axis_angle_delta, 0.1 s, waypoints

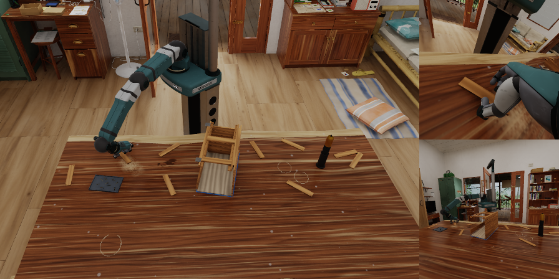R 562 153 14, 0 -28 -96, -100 1 -1, 24, tips 17 20 107, 16 74 108, 6 44 74. Base. Camera 1020 1371 1282, -48 -54 -69, -75 66 1

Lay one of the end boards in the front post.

position: 0.0 -0.3 -1.8; rotation: 0.37 0.89 0.27 0.2; thumb: -0.1 -0.1 0.0; index: 0.0 0.0 0.0; middle: 0.0 0.0 -0.1
base: 0.0 0.0 0.0
